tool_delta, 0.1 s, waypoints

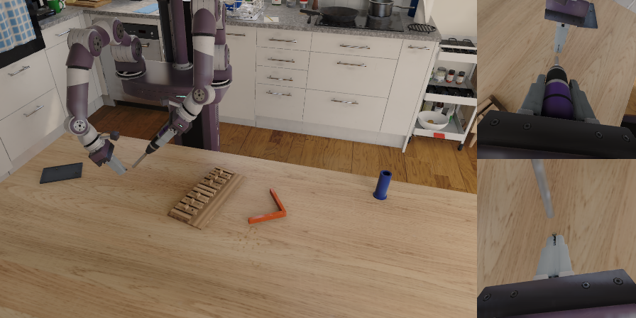R -428 802 1053, 48 88 5, 11 0 -99, 2. L -272 680 1071, -70 71 -8, -12 0 99, 35. Base. Camera 876, 0 58 81, 100 0 0

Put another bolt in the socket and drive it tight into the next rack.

R501500500500500501499 L501501506500501500490 B500500500
